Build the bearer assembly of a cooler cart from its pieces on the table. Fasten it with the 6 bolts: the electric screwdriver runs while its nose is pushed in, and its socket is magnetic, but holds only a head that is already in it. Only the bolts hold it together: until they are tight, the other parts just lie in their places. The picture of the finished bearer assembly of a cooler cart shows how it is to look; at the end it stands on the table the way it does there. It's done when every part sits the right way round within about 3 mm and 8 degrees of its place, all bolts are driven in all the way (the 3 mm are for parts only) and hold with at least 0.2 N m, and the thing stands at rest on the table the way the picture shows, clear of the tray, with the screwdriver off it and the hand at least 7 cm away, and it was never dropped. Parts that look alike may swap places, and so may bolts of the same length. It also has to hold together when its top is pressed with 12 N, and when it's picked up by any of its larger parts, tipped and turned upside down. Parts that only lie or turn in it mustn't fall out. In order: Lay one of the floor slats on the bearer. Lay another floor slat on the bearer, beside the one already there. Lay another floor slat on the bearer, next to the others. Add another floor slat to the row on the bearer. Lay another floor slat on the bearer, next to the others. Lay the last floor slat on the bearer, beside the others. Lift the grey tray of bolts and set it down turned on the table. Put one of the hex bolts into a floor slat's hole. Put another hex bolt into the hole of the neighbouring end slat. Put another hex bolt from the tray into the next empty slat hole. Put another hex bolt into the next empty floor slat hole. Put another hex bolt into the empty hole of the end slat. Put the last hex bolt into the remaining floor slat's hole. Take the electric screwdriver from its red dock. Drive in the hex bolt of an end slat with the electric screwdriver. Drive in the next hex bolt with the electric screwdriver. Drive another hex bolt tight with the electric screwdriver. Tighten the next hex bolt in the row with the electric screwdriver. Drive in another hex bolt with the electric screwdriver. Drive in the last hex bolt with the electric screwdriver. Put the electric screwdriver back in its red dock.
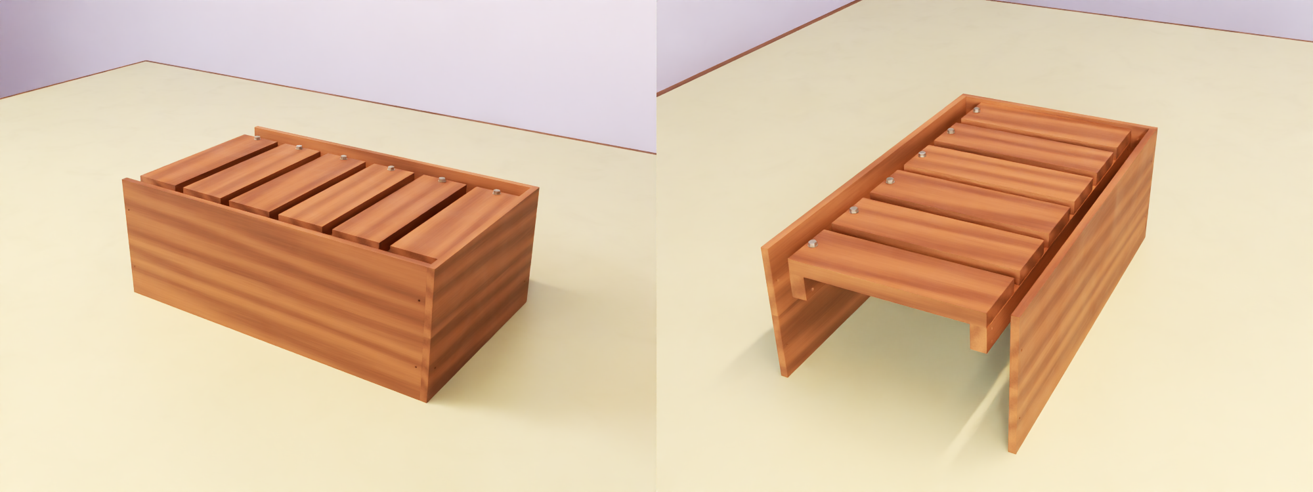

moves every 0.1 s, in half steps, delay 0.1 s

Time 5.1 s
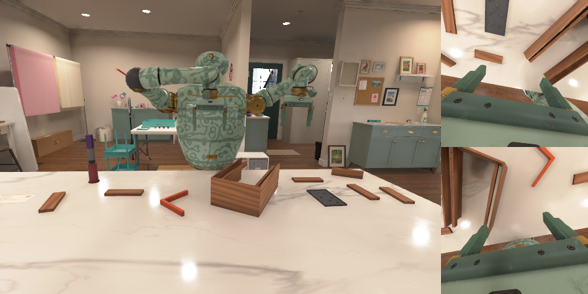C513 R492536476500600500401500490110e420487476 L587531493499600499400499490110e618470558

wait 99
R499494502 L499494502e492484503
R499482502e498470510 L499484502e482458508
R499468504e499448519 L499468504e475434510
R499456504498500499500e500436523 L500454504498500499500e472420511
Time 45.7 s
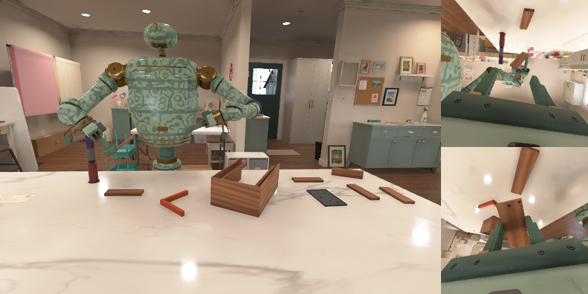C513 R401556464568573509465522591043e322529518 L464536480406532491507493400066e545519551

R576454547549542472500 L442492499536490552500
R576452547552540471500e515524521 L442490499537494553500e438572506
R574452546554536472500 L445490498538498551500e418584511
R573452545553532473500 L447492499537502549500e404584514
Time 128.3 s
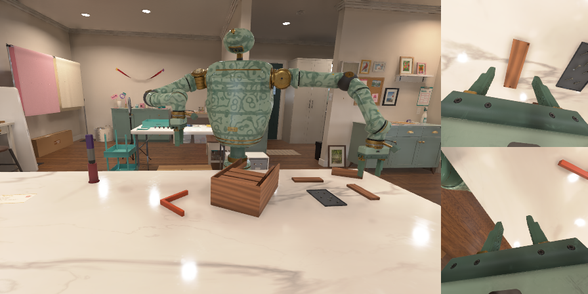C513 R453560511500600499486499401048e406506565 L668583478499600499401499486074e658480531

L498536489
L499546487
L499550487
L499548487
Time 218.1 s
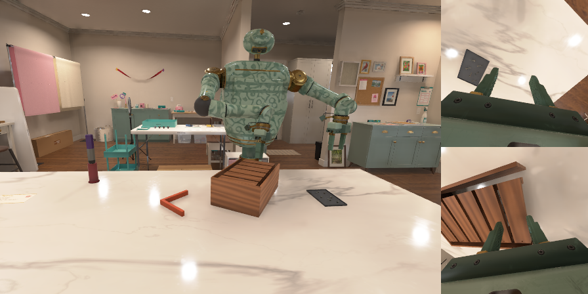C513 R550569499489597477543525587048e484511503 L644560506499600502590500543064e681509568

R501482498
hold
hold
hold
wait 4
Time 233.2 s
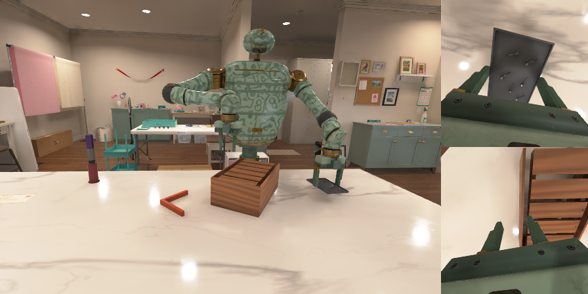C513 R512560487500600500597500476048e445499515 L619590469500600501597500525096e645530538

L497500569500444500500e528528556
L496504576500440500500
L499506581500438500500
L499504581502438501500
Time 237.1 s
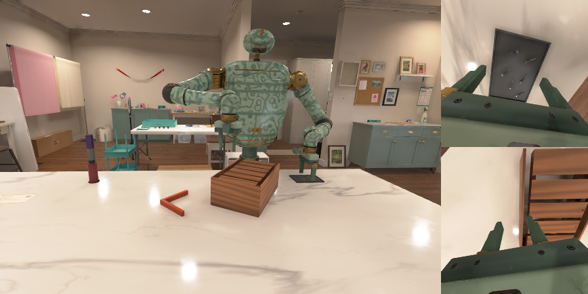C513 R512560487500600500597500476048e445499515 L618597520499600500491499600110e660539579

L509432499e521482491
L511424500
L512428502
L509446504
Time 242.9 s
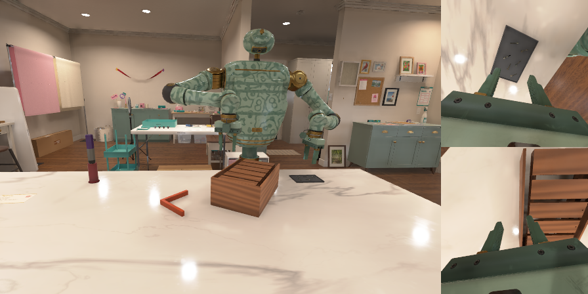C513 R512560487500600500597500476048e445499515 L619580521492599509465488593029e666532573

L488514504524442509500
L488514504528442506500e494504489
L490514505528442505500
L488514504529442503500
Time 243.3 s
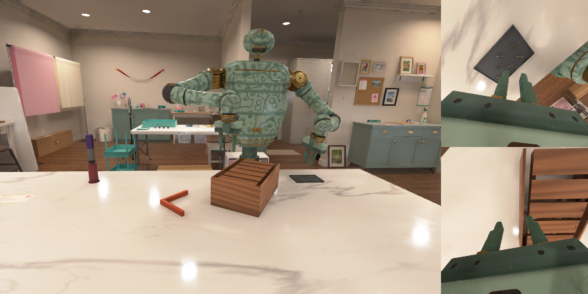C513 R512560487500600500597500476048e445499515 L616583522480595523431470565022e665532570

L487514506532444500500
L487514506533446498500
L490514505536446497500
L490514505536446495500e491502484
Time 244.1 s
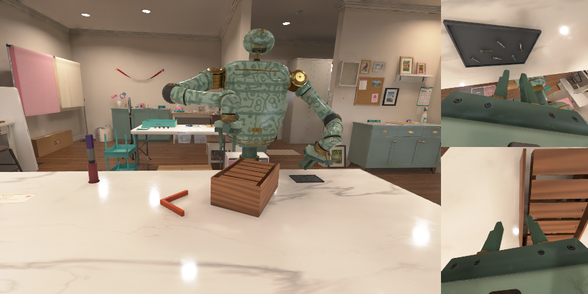C513 R512560487500600500597500476048e445499515 L611589523458576549409469471022e662532561

L490512503542456486500
L490512505542458486500
L490514503537464487500
L493518502530472488500e480510486
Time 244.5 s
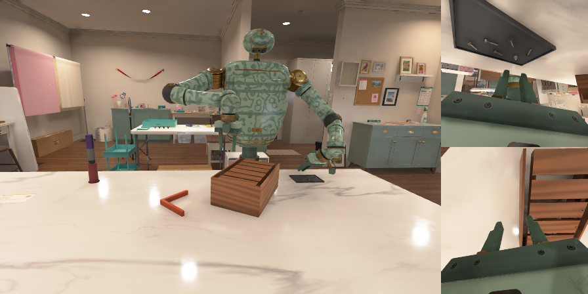C513 R512560487500600500597500476048e445499515 L609592523451566556419488442022e659532556

L495518502520482493500
L497516503513490494500
L497512501507496498500
L500510500
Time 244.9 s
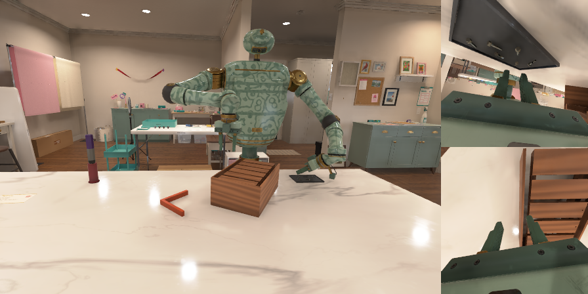C513 R512560487500600500597500476048e445499515 L608596523448561559425499434022e656533554

L500504500498500499500
hold
L500500500
L500500500500500500500
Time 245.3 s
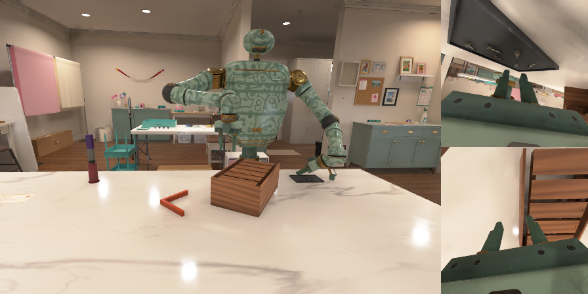C513 R512560487500600500597500476048e445499515 L608596523448562559425499434022e656534554

hold
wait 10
L500500500500500500490
hold
L501502503
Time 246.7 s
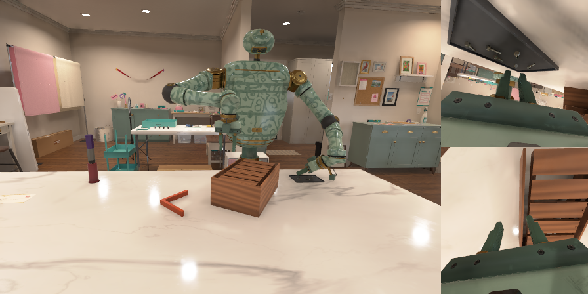C513 R512560487500600500597500476048e445499515 L608596523448562559425499434012e656534554

L501506503500502500500
L501510503
L499512502
L499512502
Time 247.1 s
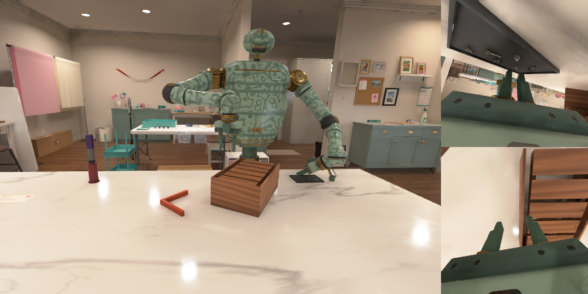C513 R512560487500600500597500476048e445499515 L608598523448562559424499435012e654534554

L500510500
L500508500
hold
hold
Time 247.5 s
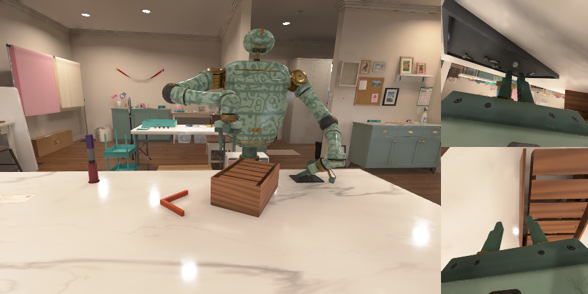C513 R512560487500600500597500476048e445499515 L608600523448562559424499435012e653535553

L499500502500500500488
hold
hold
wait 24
L500494500
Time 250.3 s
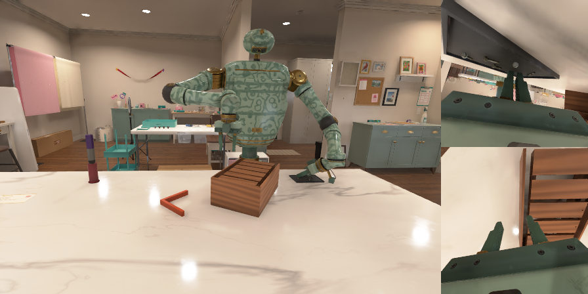C513 R512560487500600500597500476048e445499515 L608600523448562559424499435006e653535553

L500486500
L498472499498502499500
L495458496494502500500
L489440489489502500500
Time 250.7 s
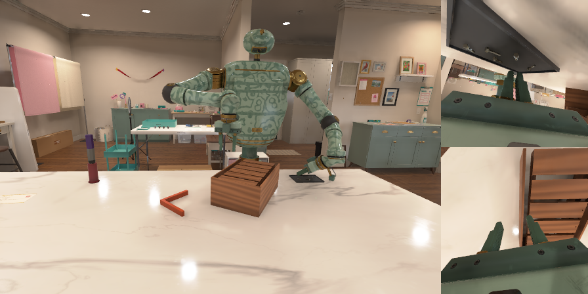C513 R512560487500600500597500476048e445499515 L607595523449564558423498436006e657533554

L482426485485502499500
L474416479479502498500
L465414474471504497500e522478498
L455420466464508494500
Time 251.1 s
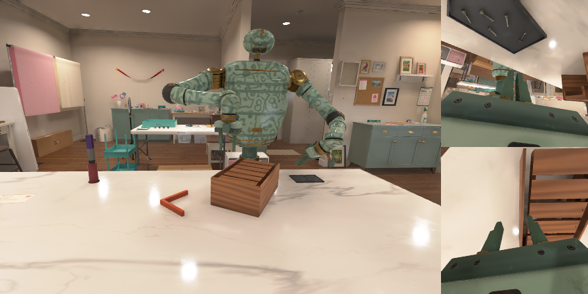C513 R512560487500600500597500476048e445499515 L602578519452573548422489438006e663527555

L449430459458510492500
L442450452452510490500
L435468445446512485500e462514470
L429484438441516481500
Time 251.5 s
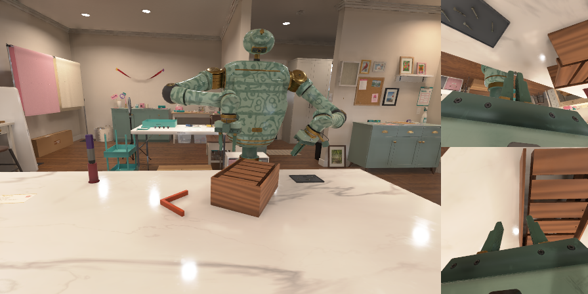C513 R512560487500600500597500476048e445499515 L590567509462590523416477452006e660527549

L428494436438518478500
L426500435437520474500
L427502433439520470500e416528468
L426502435440518466500
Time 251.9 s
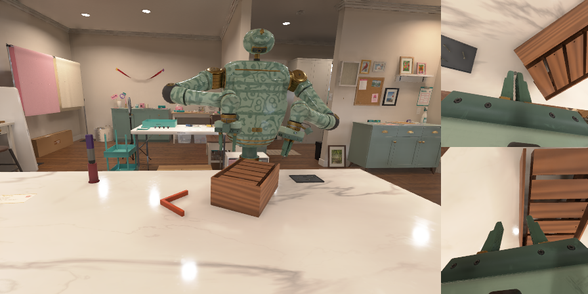C513 R512560487500600500597500476048e445499515 L575567496481597486406478475006e644532541

L429502438445518466500
L439504446452516469500
L452508458463512473500
L467510470474510479500
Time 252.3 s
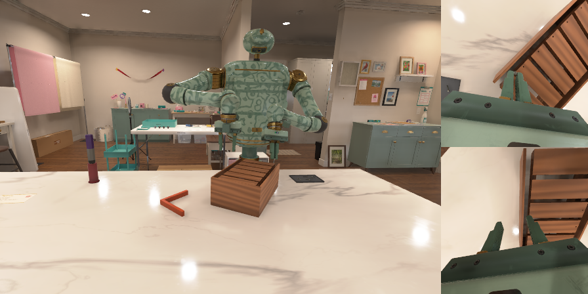C513 R512560487500600500597500476048e445499515 L561569483500588453400496492006e628534535

L479510481484506487500
L492512493491502495500
L498510499
L502508501
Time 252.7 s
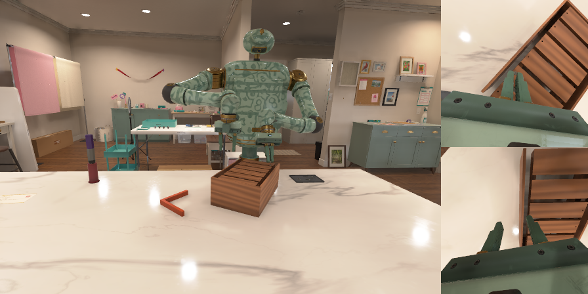C513 R512560487500600500597500476048e445499515 L559571482503585447400499494006e625534534

hold
hold
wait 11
L500500500
L498502499499500497500
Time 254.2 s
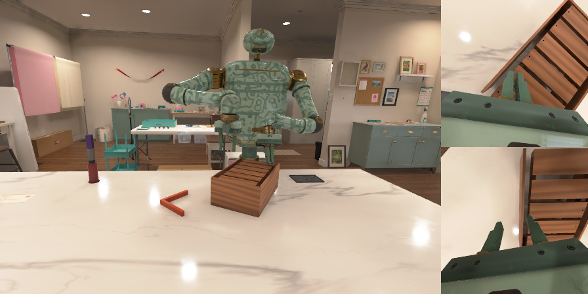C513 R512560487500600500597500476048e445499515 L559571482503585448400499494006e625534534

L498504499
L499504502
L499506502
hold
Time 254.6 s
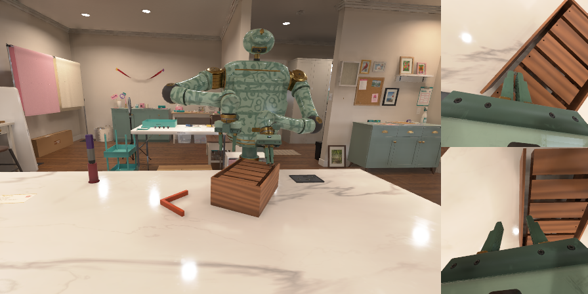C513 R512560487500600500597499476048e445499515 L559572481504585447400500494006e624534535

L499504502
hold
hold
hold
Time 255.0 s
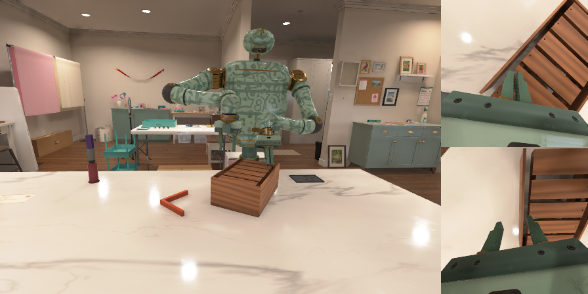C513 R512560487500600500597500476048e445499515 L559573481504585447400500494006e624534535

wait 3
L500500500
L500502500
L501504503
L501504503500500500514
L499502502500500500507
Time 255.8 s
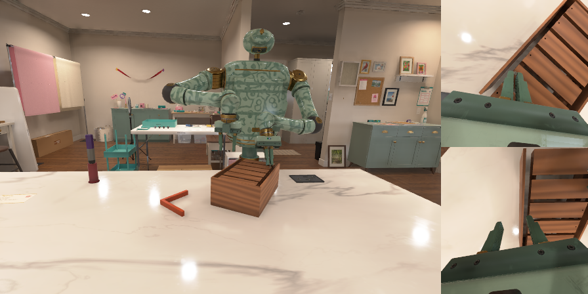C513 R512560487500600500597500476048e445499515 L559574482504585447400500494014e624535535

hold
L500498500
L500496500
L500490500
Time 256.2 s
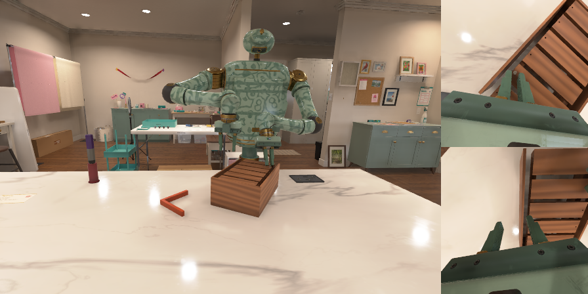C513 R512560487500600500597499476048e445499515 L559574482504585447400501494013e624535535

L502482501
L501470503
L500466504e501494492
L499468504
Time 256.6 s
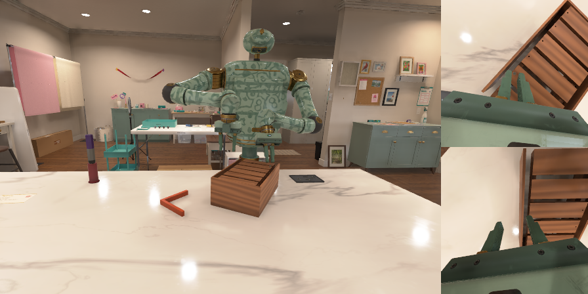C513 R512560487500600500597499476048e445499515 L559569482503585447400500494013e624534534

L499476502
L499488502
hold
hold
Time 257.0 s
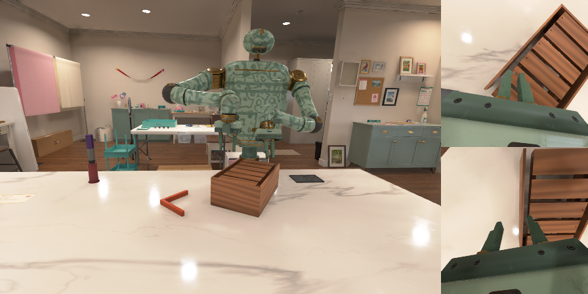C513 R512560487500600500597499476048e445499515 L559566482504585447400500494013e624534534

hold
hold
hold
hold
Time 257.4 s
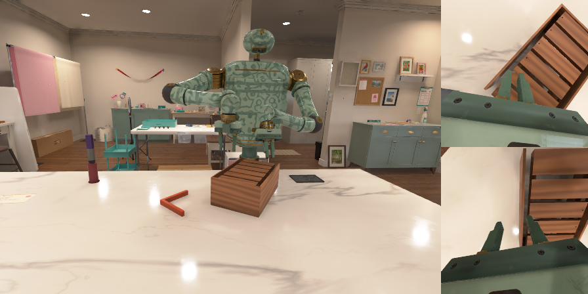C513 R512560487500600500597499476048e445499515 L559566482504585447400500494013e624534534

hold
hold
hold
hold
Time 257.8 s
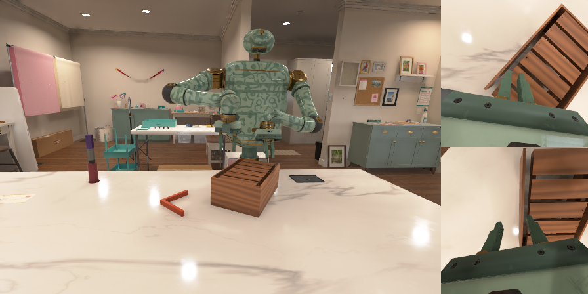C513 R512560487500600500597500476048e445499515 L559566482504585447400500494013e624534534

hold
hold
hold
hold
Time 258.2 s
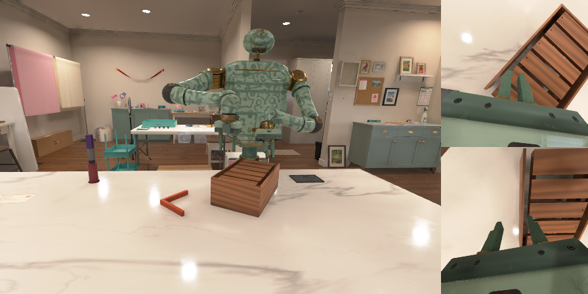C513 R512560487500600500597500476048e445499515 L559566482504585447400500494013e624534534

hold
hold
hold
hold
